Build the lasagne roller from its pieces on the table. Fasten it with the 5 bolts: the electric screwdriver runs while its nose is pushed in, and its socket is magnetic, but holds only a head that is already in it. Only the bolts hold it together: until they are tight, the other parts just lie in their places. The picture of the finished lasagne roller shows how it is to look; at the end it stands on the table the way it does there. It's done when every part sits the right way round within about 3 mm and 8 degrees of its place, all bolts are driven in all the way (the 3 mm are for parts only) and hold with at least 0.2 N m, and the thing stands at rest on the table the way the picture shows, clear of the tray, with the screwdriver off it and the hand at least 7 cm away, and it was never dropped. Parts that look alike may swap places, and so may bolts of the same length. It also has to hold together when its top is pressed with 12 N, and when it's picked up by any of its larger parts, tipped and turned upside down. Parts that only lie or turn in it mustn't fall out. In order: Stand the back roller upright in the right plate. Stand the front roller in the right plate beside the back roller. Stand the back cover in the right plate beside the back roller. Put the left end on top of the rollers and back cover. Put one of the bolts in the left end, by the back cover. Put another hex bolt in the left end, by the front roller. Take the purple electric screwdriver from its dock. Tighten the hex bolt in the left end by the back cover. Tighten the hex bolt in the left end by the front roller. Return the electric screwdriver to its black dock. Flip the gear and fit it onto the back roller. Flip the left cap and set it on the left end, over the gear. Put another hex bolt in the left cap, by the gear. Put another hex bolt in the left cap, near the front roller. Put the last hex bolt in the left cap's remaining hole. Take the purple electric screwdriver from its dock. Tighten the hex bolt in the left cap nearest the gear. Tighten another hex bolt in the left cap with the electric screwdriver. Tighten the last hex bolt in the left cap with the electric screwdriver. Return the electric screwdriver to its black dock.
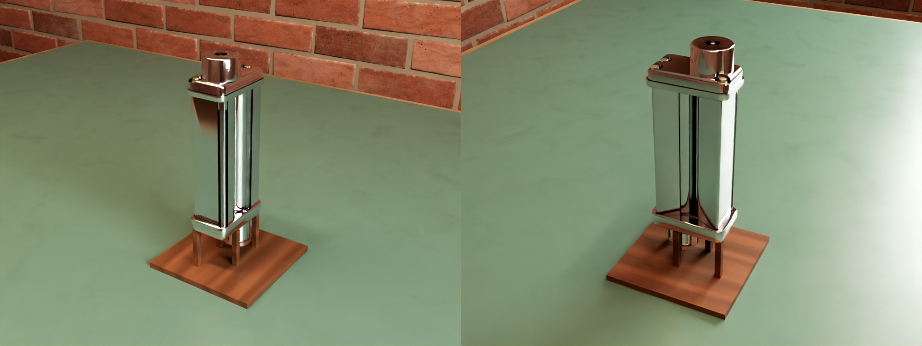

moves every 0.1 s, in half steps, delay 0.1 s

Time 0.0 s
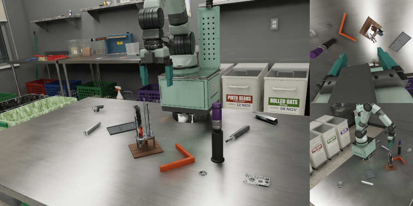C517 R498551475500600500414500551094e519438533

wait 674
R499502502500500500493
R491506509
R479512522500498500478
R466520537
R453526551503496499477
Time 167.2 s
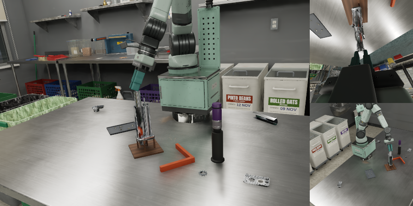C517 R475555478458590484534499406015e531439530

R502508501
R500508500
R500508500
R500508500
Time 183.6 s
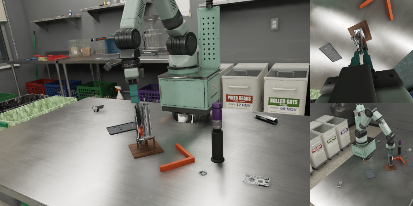C517 R475567479500600500502500400015e500446527

R501496507500558500500
R502496505500550500500
R501498503500538500500
R501498503500528500500
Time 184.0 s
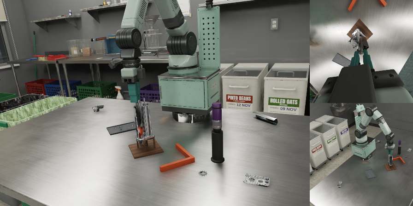C517 R476566480500600500464499407015e503446526

R499498502500518500500
R500498500500512500500
R500498500
hold
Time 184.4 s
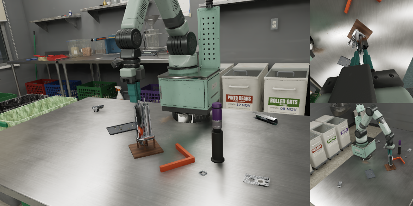C517 R476567481500600500453500412015e504446526

hold
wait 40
R500500500
R500504500
R500508500
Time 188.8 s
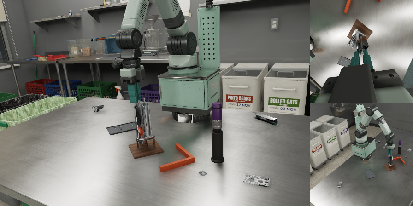C517 R476567481499600500453500412015e504446525

R500508500
R500510500
R499510502498500499500
R499508502
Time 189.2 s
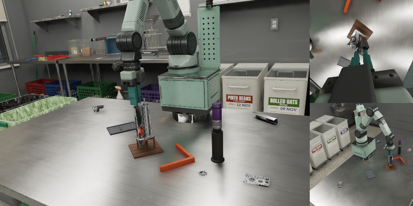C517 R476569481499600500453499412015e503447524

R500504500
R500502500
R500500500
R500500500
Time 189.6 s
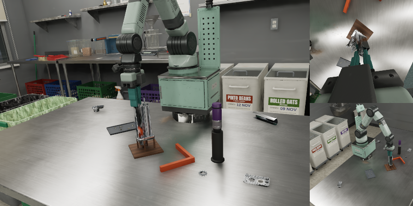C517 R476571481500600499453499412015e502447523

hold
hold
R500498500
hold
hold
hold
hold
hold
hold
hold
hold
hold
hold
hold
hold
hold
hold
hold
hold
hold
hold
hold
hold
hold
hold
hold
hold
hold
hold
hold
hold
hold
hold
hold
hold
hold
hold
hold
hold
hold
hold
hold
hold
hold
hold
hold
hold
R500500500500500500515
R500500500500500500507
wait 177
R500496500
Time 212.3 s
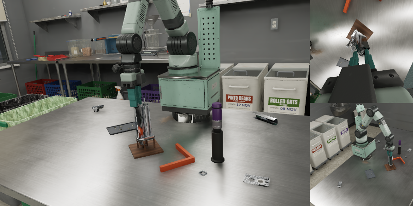C517 R476571481500600499453499412022e502447523

R500486500
R500472500
R500456500
R504448500
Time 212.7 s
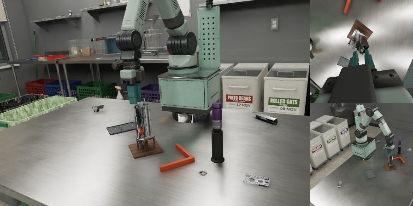C517 R476567481500600499453499412022e503446525

R513458501502500501500
R527476503504502500503
R549496504504504500500
R566510503506506501506
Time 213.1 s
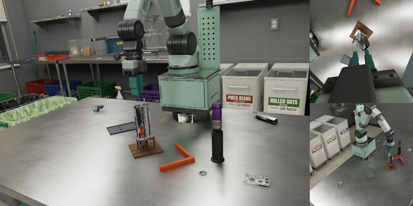C517 R480559481500600501452500412023e508442530

R585522505509508500500
R597528508511510500503
R602528508511510500500
R602528508511508500503
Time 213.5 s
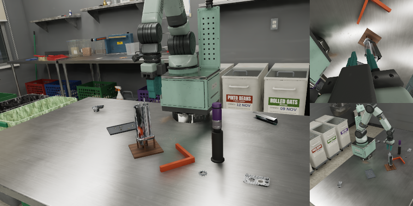C517 R498564482499600507447505416031e515442527

R606528508512508499500
R604526507512510499500
R604524507512512499500
R604526507511510500500
